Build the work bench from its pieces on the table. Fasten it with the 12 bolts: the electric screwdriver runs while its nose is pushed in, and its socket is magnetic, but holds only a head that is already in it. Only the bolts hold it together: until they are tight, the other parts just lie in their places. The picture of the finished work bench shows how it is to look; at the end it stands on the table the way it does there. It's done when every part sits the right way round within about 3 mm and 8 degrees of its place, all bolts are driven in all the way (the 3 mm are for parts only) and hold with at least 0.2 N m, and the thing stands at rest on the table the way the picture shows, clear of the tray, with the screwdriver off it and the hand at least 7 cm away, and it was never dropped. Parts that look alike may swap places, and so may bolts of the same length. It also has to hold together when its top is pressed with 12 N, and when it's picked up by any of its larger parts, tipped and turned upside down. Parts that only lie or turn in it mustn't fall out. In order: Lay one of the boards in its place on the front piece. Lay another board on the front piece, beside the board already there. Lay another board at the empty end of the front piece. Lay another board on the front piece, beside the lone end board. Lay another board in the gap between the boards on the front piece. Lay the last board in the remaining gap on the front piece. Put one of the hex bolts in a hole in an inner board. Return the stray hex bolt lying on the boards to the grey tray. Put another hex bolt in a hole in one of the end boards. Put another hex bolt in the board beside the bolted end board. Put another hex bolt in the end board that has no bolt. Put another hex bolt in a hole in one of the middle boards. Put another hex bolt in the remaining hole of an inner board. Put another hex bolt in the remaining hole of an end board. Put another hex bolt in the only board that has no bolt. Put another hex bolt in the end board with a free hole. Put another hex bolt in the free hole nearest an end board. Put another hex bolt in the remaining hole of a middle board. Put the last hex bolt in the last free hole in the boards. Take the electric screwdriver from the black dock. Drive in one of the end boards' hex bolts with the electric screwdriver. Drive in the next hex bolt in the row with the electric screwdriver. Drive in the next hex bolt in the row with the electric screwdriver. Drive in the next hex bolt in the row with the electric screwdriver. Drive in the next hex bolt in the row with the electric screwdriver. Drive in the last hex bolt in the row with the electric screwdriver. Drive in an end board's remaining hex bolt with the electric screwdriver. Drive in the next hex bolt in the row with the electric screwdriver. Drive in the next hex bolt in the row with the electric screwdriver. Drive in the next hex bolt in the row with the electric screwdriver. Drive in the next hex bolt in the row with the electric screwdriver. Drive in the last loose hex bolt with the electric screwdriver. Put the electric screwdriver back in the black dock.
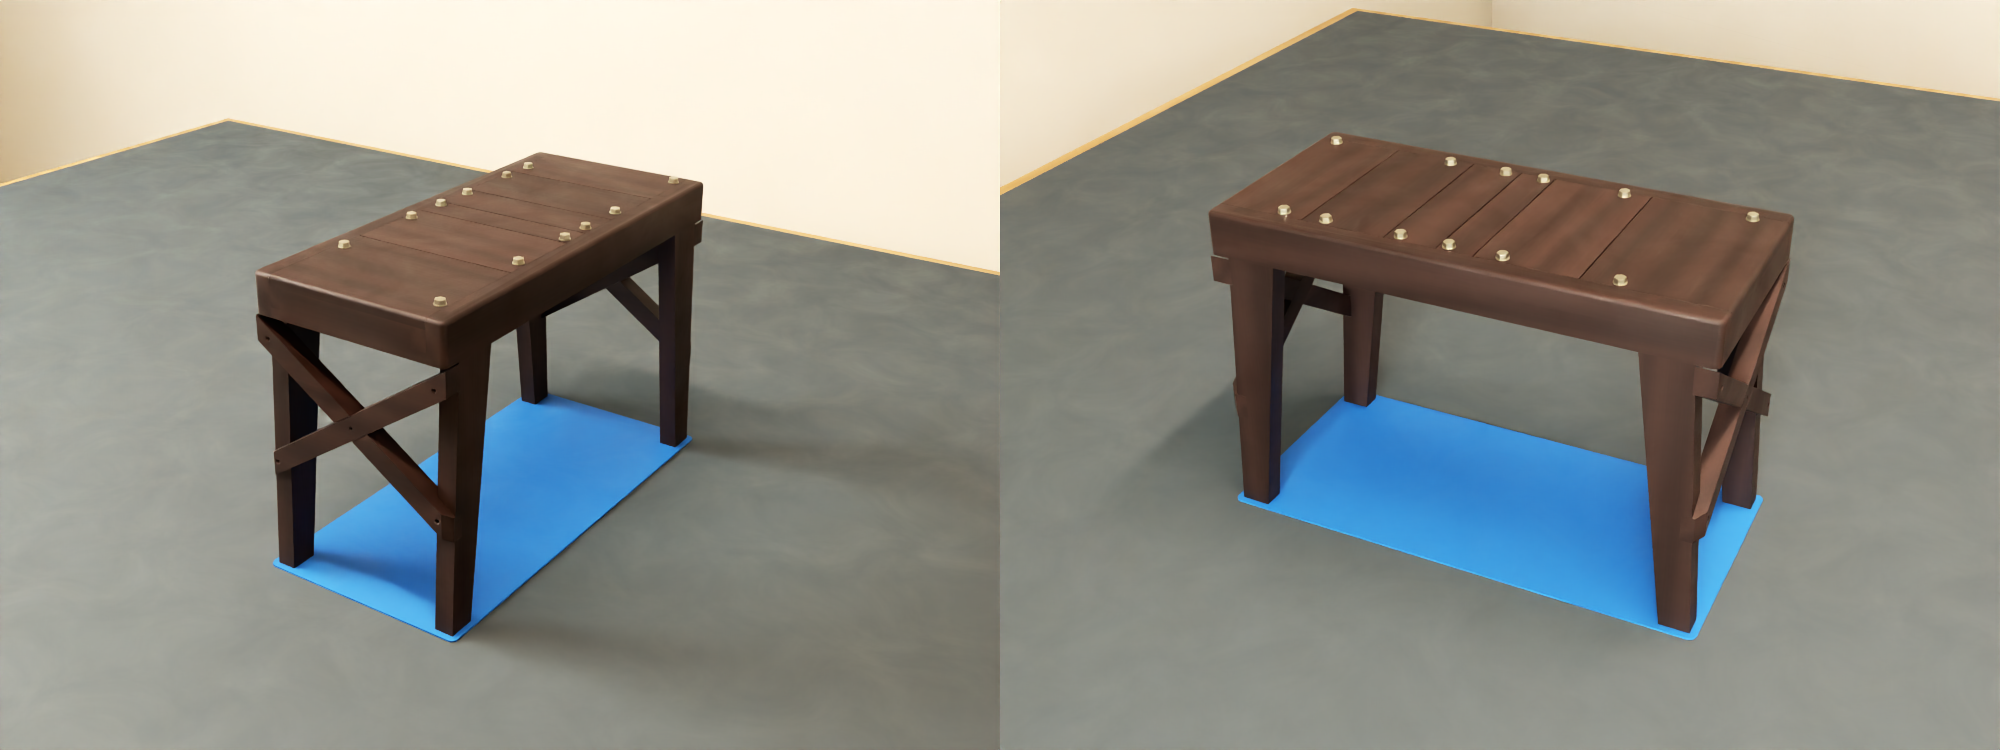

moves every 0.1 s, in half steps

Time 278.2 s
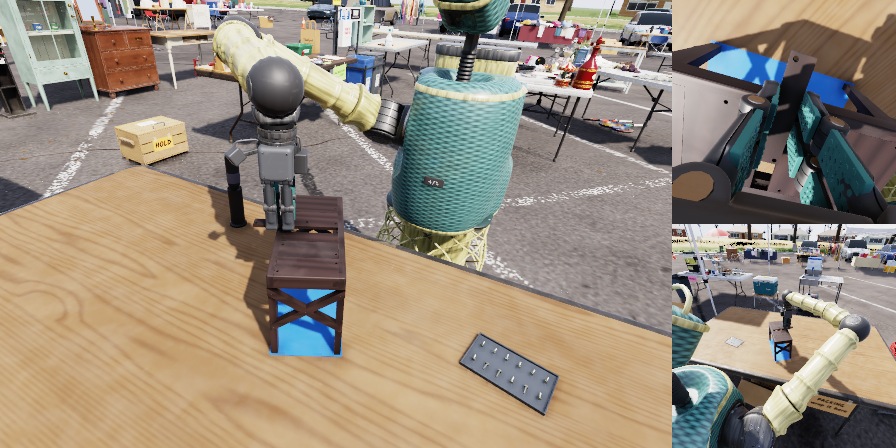C531 R481583396500600500499500600019e440522509

hold
R500500500
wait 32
R500502500499498502500
R500504500
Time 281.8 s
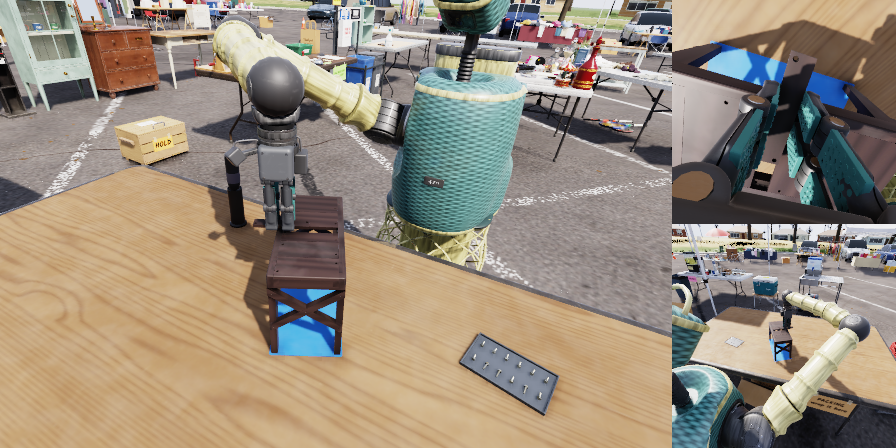C531 R480583396500600500499500600019e440522509

R499506502497500500500
R499508502
R499506502
R500504500
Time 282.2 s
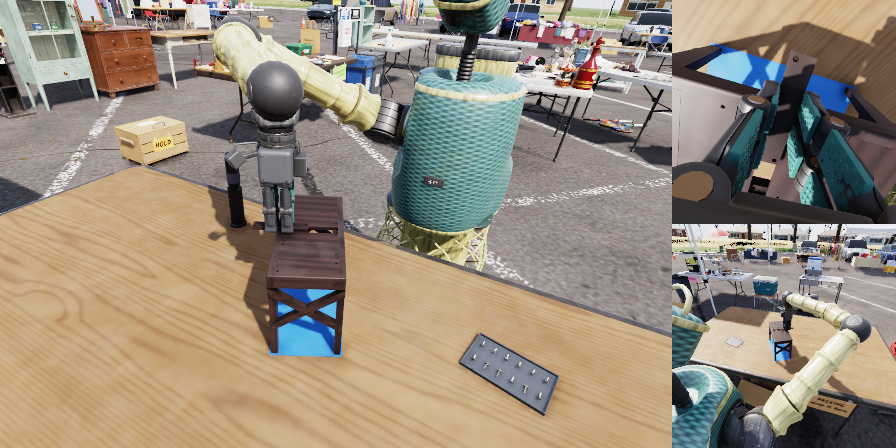C531 R480585396500600499498501600019e439523510

hold
hold
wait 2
R503500500500500500514
hold
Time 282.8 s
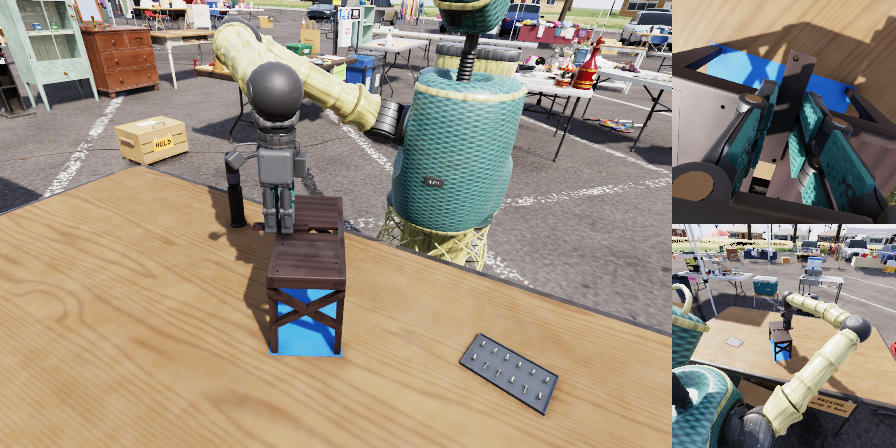C531 R480585396500600498498502600022e439523510

hold
R500500500
hold
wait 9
R496496499
